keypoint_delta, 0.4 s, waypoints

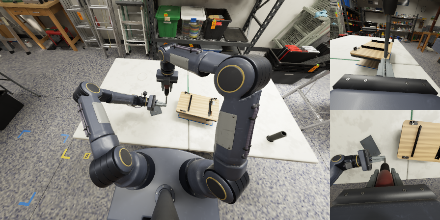R 11 495 452, -1 100 -1, 100 1 -10, 35. L 0 664 453, 99 12 -10, -10 0 -100, 1. Base. Camera 798, 0 85 52, 100 0 0

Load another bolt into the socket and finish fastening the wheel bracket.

R500503500534501496466500503 L500499500501497505501497496 B500500500
